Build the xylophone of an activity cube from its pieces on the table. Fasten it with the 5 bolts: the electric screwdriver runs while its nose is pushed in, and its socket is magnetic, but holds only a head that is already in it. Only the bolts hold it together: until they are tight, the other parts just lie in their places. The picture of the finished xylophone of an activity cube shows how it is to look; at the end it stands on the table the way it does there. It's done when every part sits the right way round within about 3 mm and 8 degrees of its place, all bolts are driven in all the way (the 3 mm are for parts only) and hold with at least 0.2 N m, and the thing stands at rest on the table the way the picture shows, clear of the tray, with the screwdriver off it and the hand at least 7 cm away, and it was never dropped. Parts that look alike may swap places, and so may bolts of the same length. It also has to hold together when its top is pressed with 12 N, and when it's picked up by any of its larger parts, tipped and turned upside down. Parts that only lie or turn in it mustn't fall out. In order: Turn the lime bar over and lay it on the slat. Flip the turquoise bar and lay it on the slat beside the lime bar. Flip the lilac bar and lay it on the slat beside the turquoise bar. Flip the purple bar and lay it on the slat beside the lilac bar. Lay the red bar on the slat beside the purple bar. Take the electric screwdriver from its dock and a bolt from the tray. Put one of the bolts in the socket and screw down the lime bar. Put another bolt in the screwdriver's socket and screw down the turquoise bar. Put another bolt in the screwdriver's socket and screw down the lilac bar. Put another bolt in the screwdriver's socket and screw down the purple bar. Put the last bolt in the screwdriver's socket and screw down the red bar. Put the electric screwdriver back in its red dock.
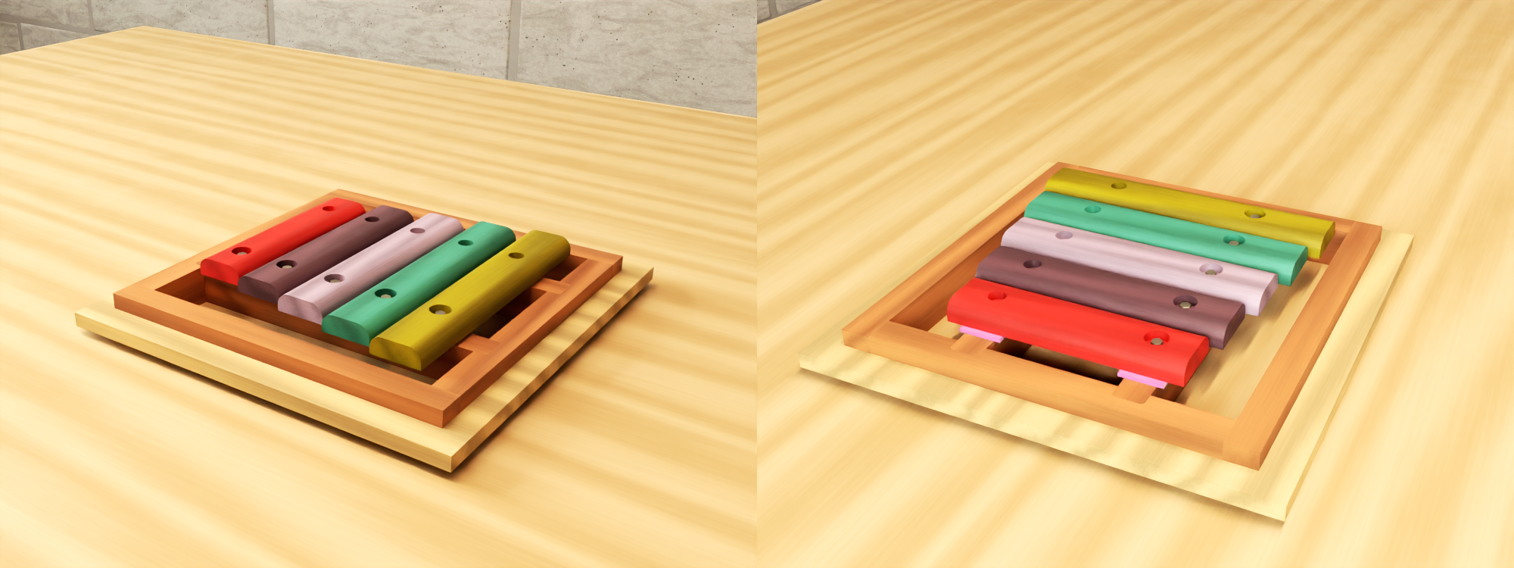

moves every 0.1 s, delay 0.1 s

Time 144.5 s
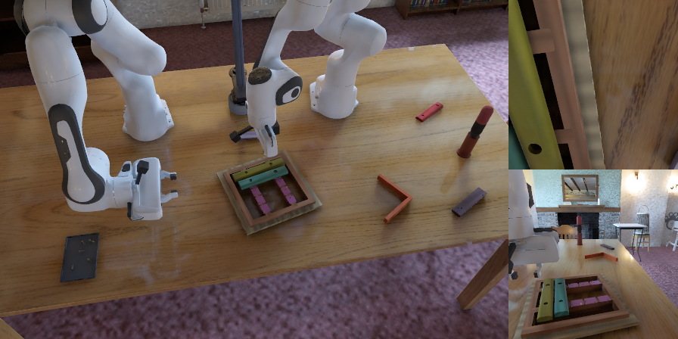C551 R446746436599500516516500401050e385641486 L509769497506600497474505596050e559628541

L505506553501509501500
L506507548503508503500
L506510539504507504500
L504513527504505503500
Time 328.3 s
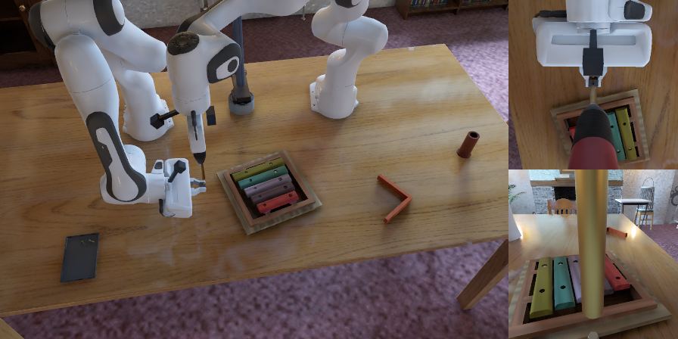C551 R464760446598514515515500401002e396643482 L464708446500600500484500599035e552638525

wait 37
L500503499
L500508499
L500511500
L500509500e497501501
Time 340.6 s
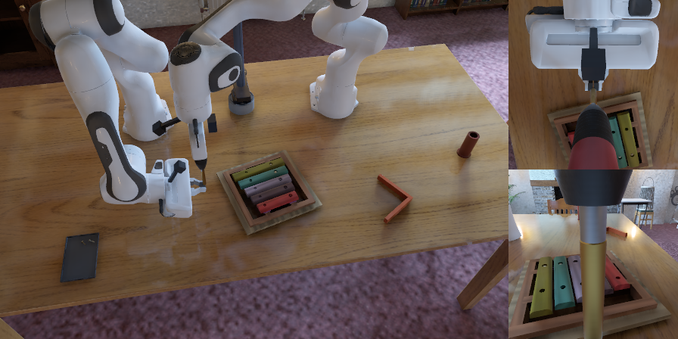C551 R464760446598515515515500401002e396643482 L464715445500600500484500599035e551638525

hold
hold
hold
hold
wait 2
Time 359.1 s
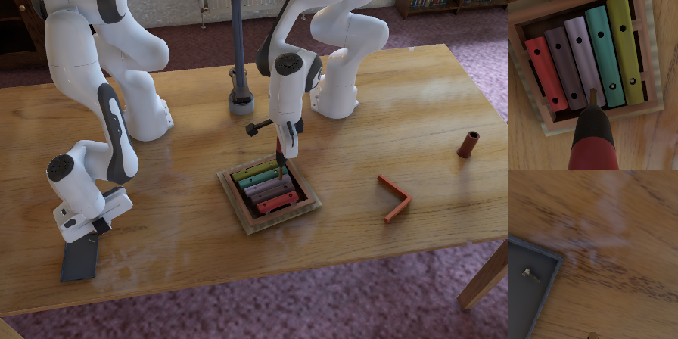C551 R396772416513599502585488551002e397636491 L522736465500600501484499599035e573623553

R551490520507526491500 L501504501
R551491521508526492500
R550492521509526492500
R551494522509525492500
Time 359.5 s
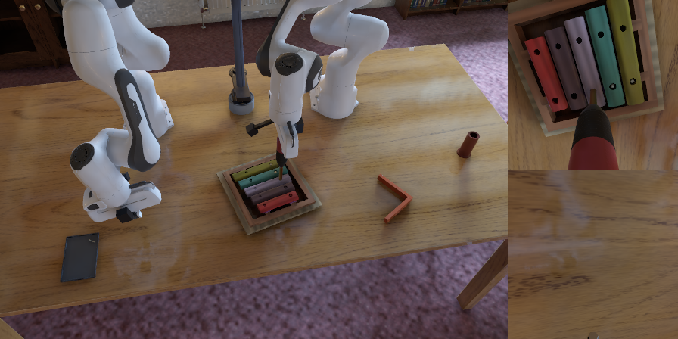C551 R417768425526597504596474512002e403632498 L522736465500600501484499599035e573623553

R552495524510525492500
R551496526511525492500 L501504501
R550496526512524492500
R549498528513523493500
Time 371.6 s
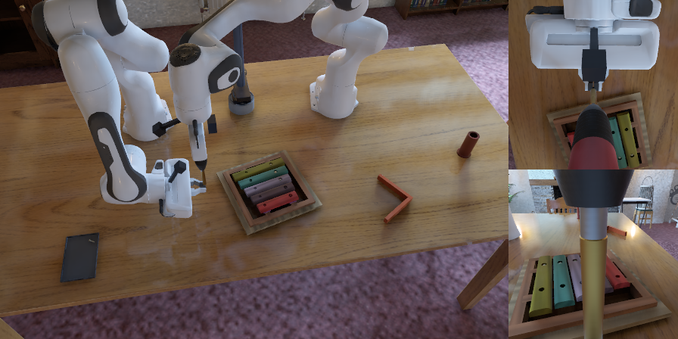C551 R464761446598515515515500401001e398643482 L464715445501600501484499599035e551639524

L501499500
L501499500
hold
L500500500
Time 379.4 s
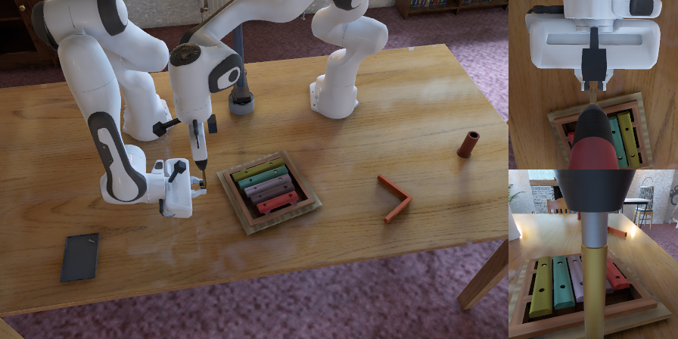C551 R464760446598515515515500401016e398642482 L464715445500600500484500599035e551639524

R499500500 L500497500
R493499499 L501494501
R486497497 L504491501
R476496495498499501500 L513492503
R471496494495499501500 L524496504
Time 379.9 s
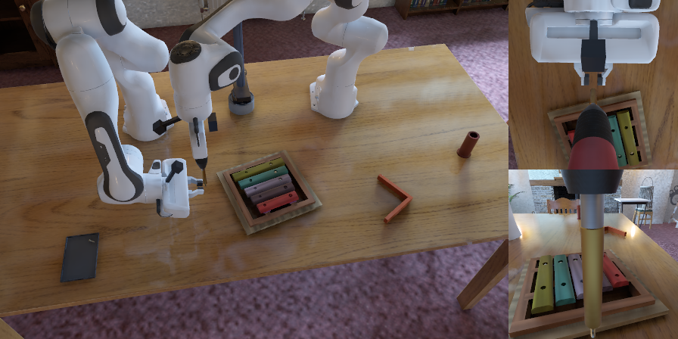C551 R462760445598515515515500401016e397642483 L465713446500600500484500599035e552638525

R471497493490498503500 L536499507
R475499492484496506495 L546501509
R476499490476494508500 L553502511
R473500488471492510500 L556504511
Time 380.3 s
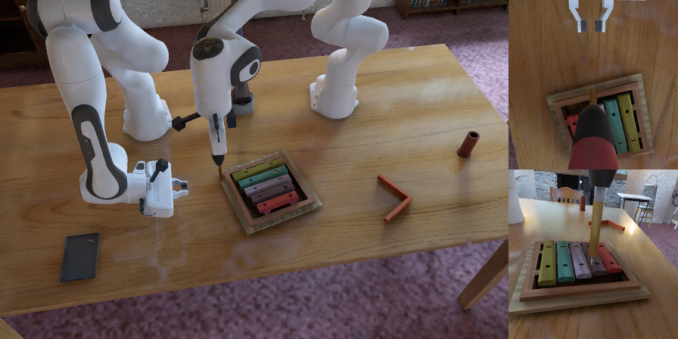C551 R450759442596522515518487403016e394639486 L479713448500600500485500599035e559631533

R472500488469490511500 L556506510
R471501488469488512500 L555508509
R470503488470486512500 L554511510
R469503487471484513500 L552512511
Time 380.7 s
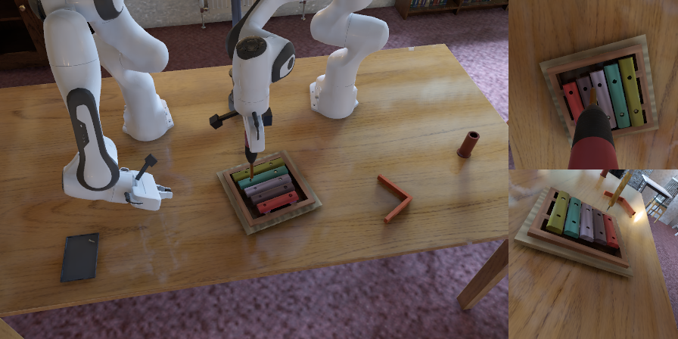C551 R438759438589543514536451421011e395635493 L502716453500600500485500599035e568625545

R470504488472483513500 L547512510
R470505488472481513500 L539512508
R469506488474480513500 L529514505
R468506487475479513500 L517514502
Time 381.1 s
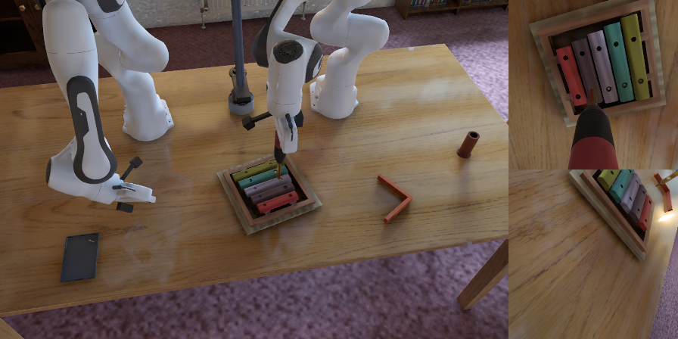C551 R425761433576564512562433459011e396632497 L522722457500600500484500599035e573623554

R468507488476477513500 L507513500
R470507488478475514500 L502509500
R470508488480474514500 L500505500
R469508488481474514500
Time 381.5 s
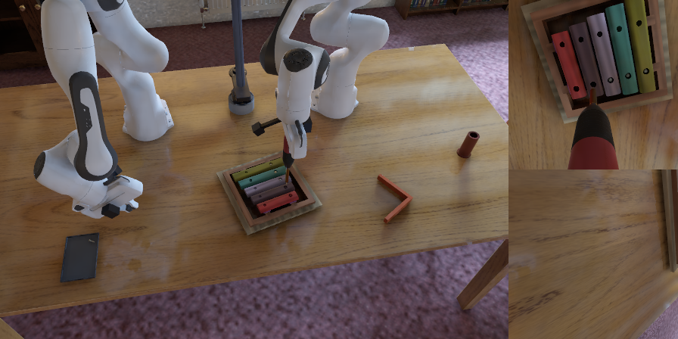C551 R411763427559580510580441507011e396632498 L527728457500600500484500599035e573623553

R469509488483473514500
R471508487484472515500 L500498500
R471509487486471515500
R470510488487470515500
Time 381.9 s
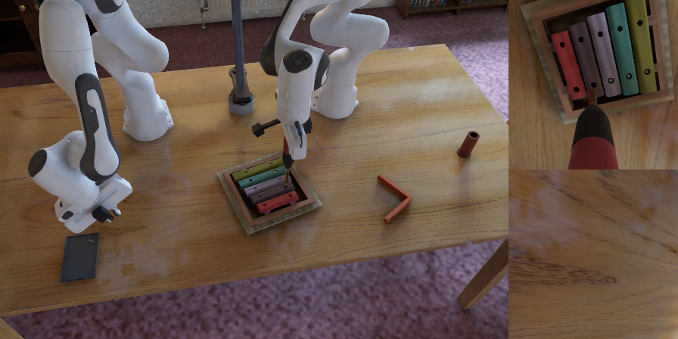C551 R398767422538592506577465553011e395633496 L526728457500600500484500599035e573623553

R470510488490470515500
R472510488492470516500
R475510489494473514500
R480510492495478512500
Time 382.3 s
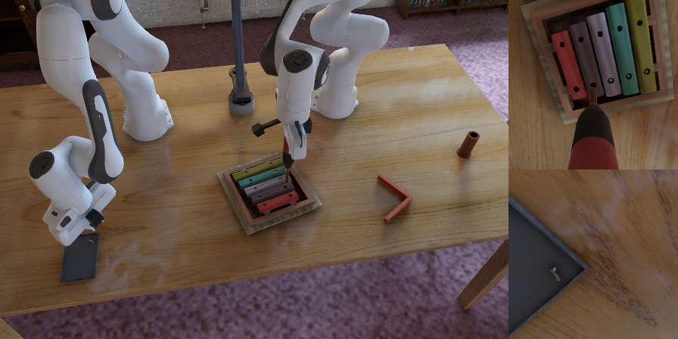C551 R384771416512599503546492588011e394636491 L527728457500600500484500599035e573623553

R485511494497485509500
R491514497499490506500
R496515499
R498513500
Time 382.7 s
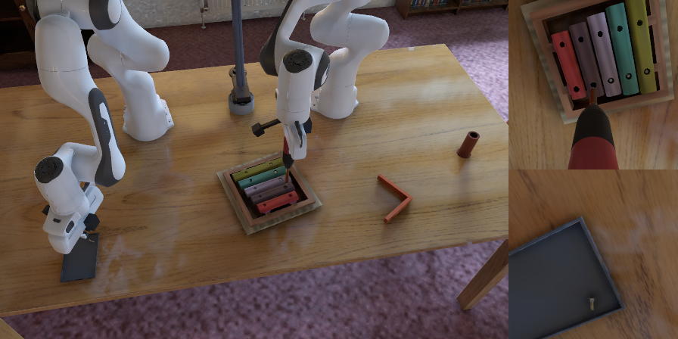C551 R379775414501600500528499596011e394638488 L527728457500600500484500599035e573623553

R500508500
hold
hold
hold
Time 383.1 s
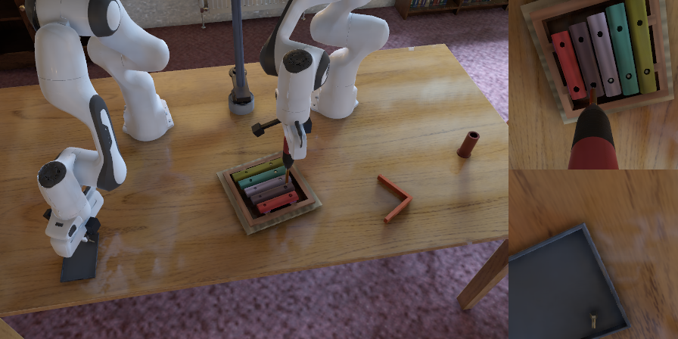C551 R378779414500600500527500596011e394640485 L527728457500600500484500599035e573623553

hold
hold
hold
hold
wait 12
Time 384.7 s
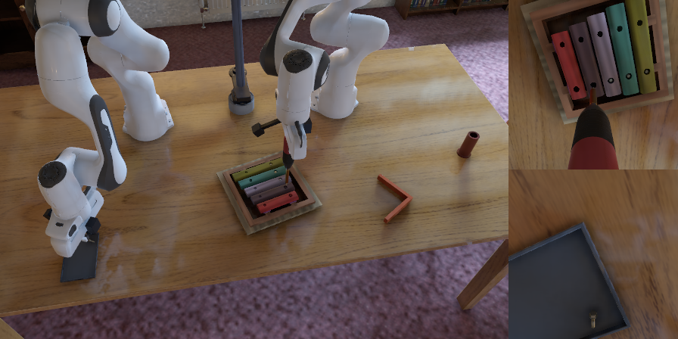C551 R378779414500600500527500596011e394640485 L527728457500600500484500599035e573623553

hold
hold
hold
hold
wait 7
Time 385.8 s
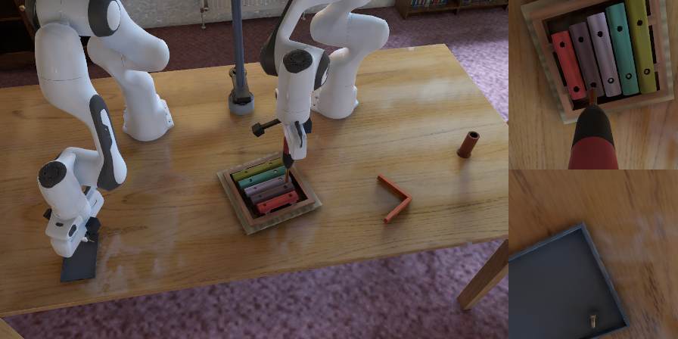C551 R378779414500600500527500596011e394640485 L527728457500600500484500599035e573623553

hold
hold
hold
hold
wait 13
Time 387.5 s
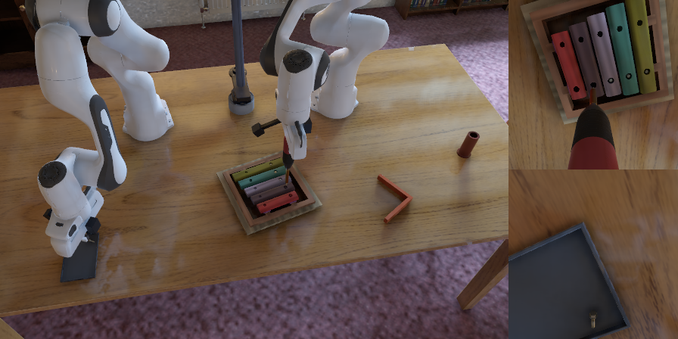C551 R378779414500600500527500596011e394640485 L527728457500600500484500599035e573623553

hold
hold
hold
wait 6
R500505500 L499502500
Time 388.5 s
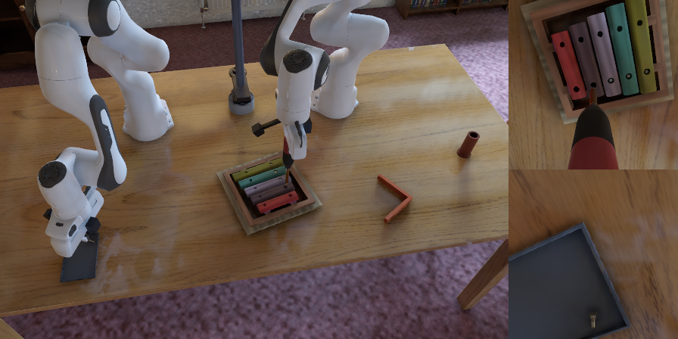C551 R378779414500600500527500596011e394640485 L527728457500600500484500599035e573623553

R500511500 L499507500
R500515501 L499509500
R500513500499500500500 L500508500
R500510500 L500506500
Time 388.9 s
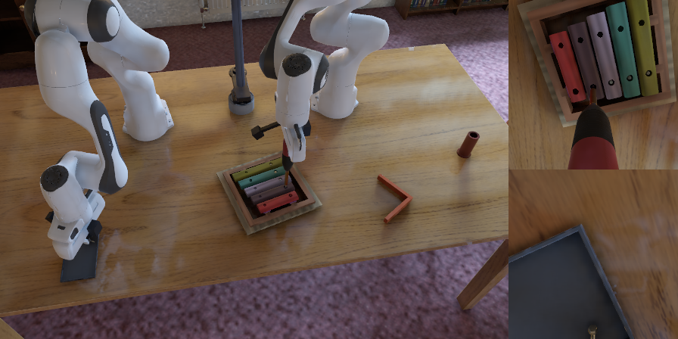C551 R378783414500600500527500596011e393642483 L526731457500600500484500599035e573623551

R500507499 L500506500
R499505499 L500505500
R500503501 L500504500
R500501501
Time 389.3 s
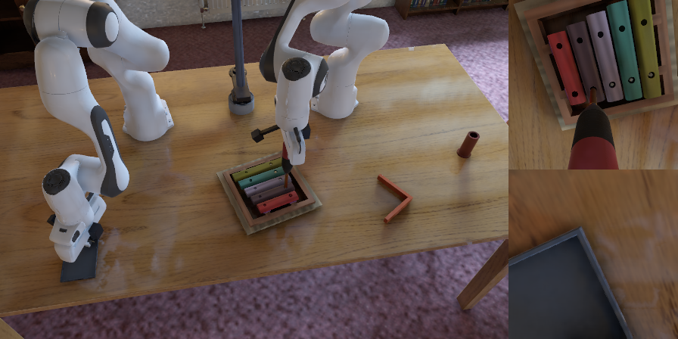C551 R378786414500600500527500596011e392644481 L526734457500600500484500599035e572624549

R500501500 L500500500
hold
hold
hold
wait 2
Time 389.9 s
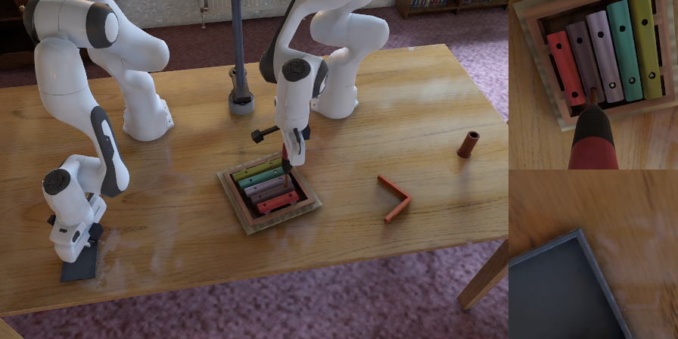C551 R378786414500600500527500596011e392645480 L526734457500600500484500599035e572624549

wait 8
R500500500500500500489
hold
hold
hold
hold
hold
hold
hold
R499500500
R496500500
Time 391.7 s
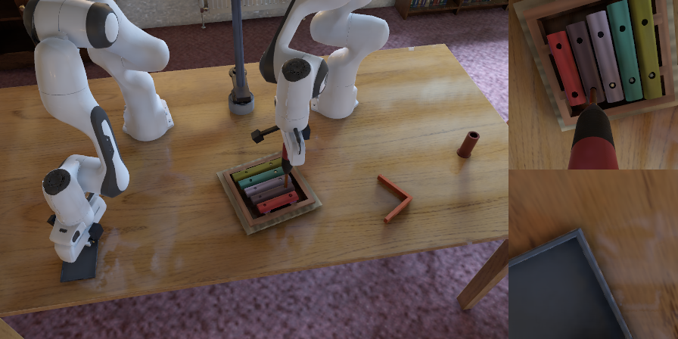C551 R378786414500600500527500596006e392645480 L526734457500600500484500599035e572624549

R493499499
R494499499
R497499499500500500515
R500500500500500500505
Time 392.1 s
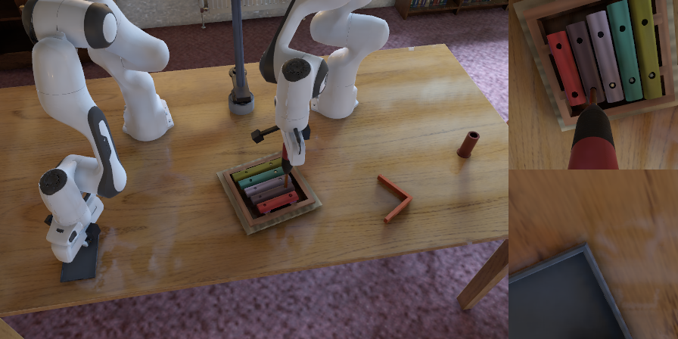C551 R376786414500600500527500596006e391645480 L526734457500600500484500599035e572624549

hold
hold
hold
hold
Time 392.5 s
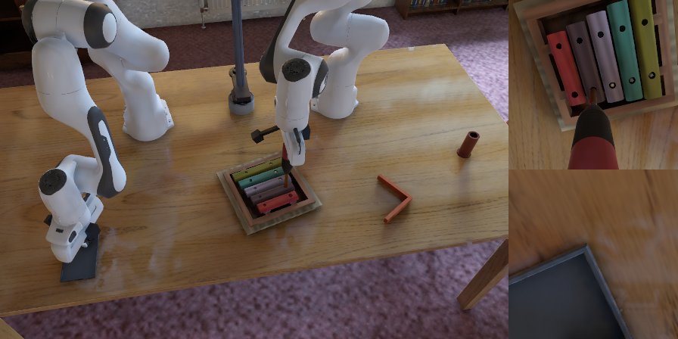C551 R376786414500600500527500596011e391645480 L526734457500600500484500599035e572624549

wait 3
R503500499
R507501498
R507501497
R504501498
R500501499
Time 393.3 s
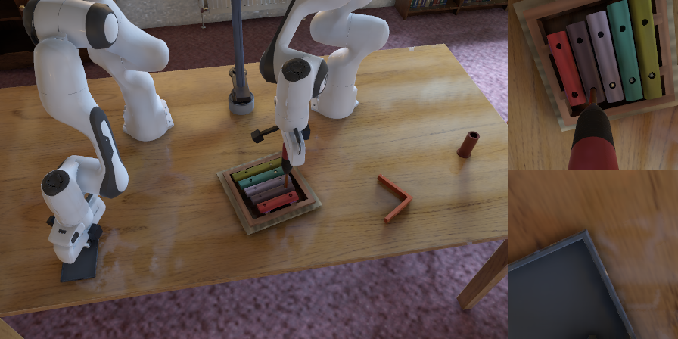C551 R378786414500600500527500596011e392645480 L526734457500600500484500599035e572624549

hold
R500500500
hold
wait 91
R501500500
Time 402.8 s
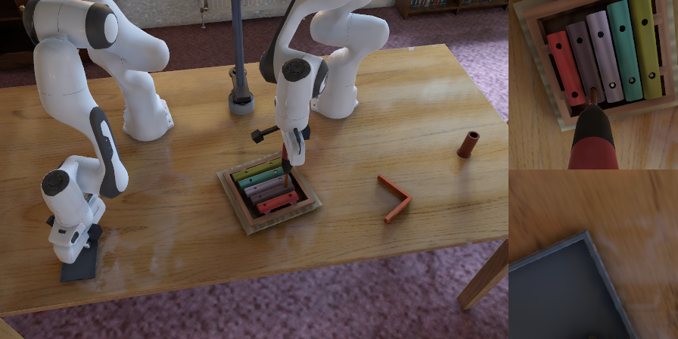C551 R378786413500600500527500596011e392645480 L526734457500600500484500599035e572624549

hold
R502500500
hold
hold
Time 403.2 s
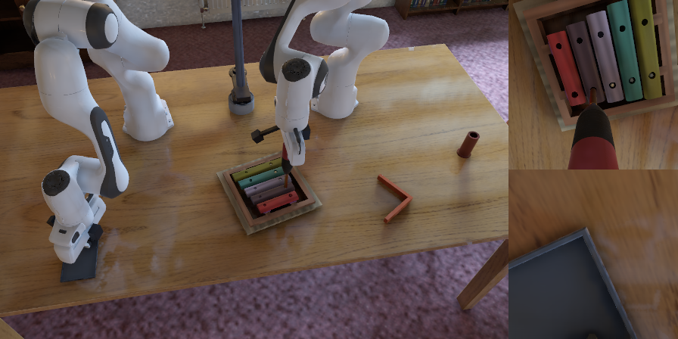C551 R378786413500600500527500596011e392645480 L526734457500600500484500599035e572624549

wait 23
R500500500500500500489
L500501500
L500503500
L500504500
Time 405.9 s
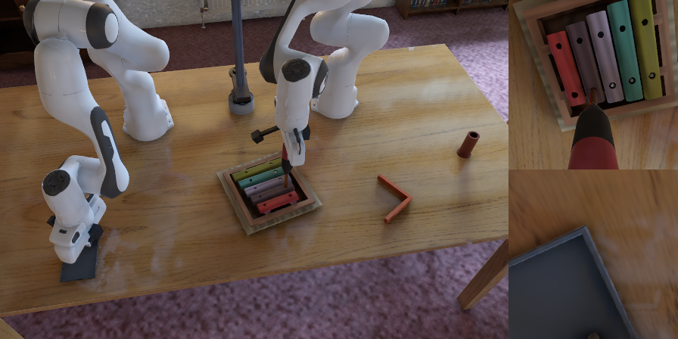C551 R378786413500600500527500596002e392645480 L526735457500600500484500599035e572624549

L500505501
L501505501
R500498500
R500493500
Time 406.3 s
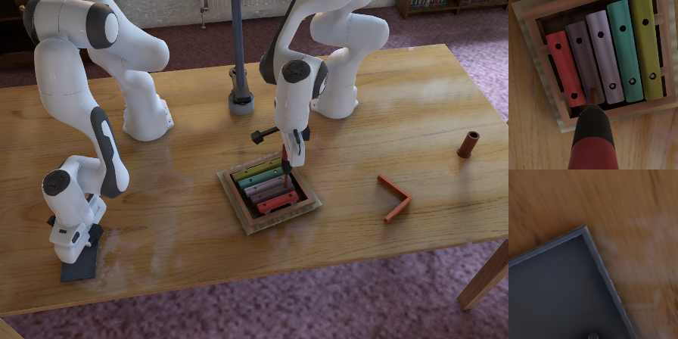C551 R378786413500600500527500596002e392645480 L526735457500600500484500599035e572624548

R501486500
R504478500500502499500
R509474501501505498500
R516477504501511497500 L500504501
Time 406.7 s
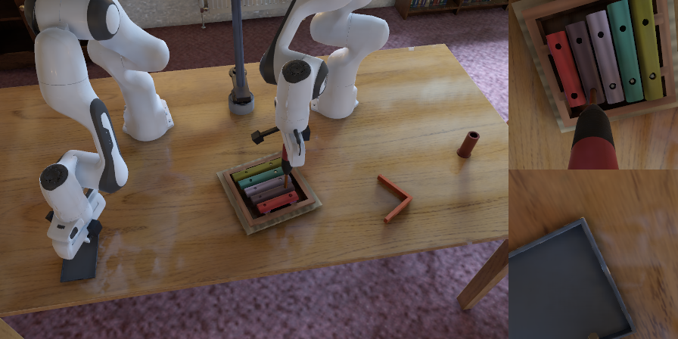C551 R379779414501600500529500596002e393642484 L526735457500600500484500599035e572624548

R525484508502517495500
R538488512503524493500 L500504500
R547488513504529492500
R552488515505531492500
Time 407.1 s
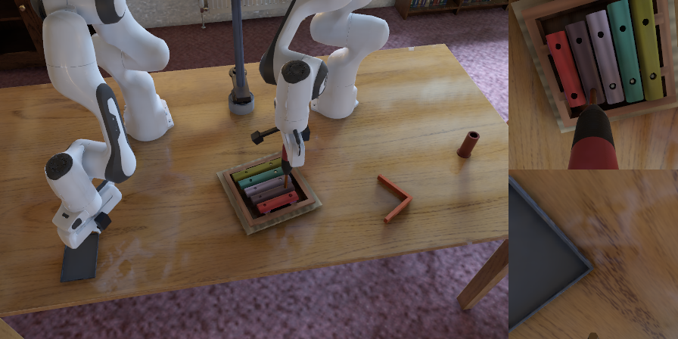C551 R392772417509600501556494583002e397636491 L526736457500600501484500599035e572624548

R552489517507531491500
R554491518508531491500
R554493520509531491500
R554494521510531492500
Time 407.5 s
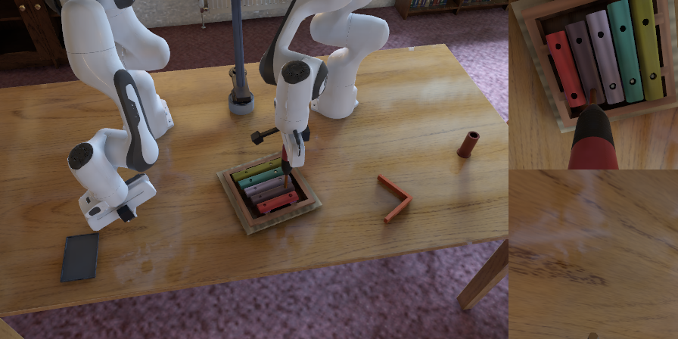C551 R414768424523597503586478547002e403632497 L526736457500600501484499599035e572624548

R552494520511531492500 L500504501
R552494521512530492500
R551495521513530492500
R551496523514529492500
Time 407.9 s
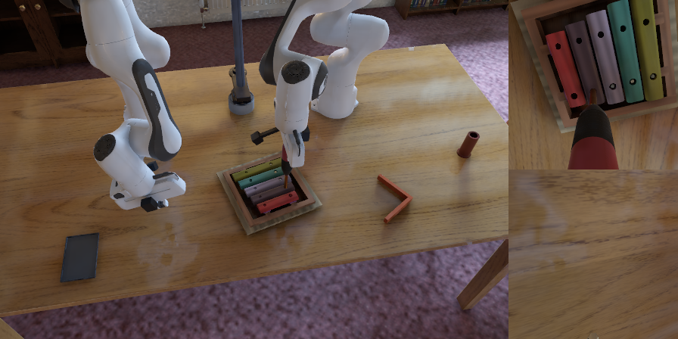C551 R436766433536593505593464499002e408629502 L526736457500600500484500599035e572624548

R551498524515529492500 L501504500
R550498525516528493500
R550499526517528493500 L500504500
R550499525518527493500
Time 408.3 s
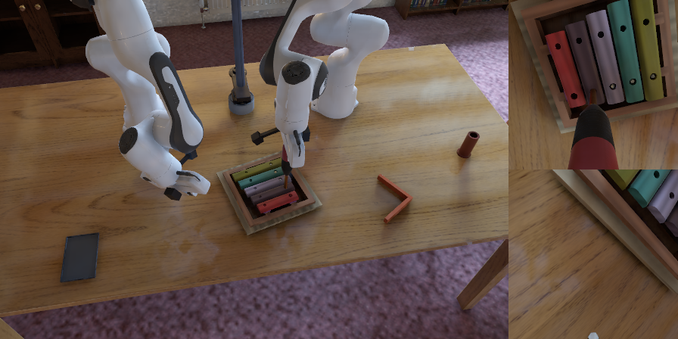C551 R458765444548587507578461451002e413629505 L526736457500600501484499599035e572624548

R550500525519526493500
R548502525520526493500 L501504501
R547504526521525493500
R546504526521524494500
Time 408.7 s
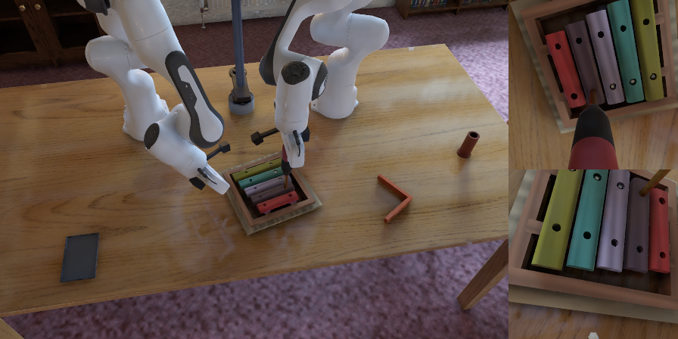C551 R479765454560579509547474415002e418630505 L526736457500600501484500599035e572624548

R543504525520521495500 L500504500
R535504521516516495500
R527507515511511496500
R522512509506506498500
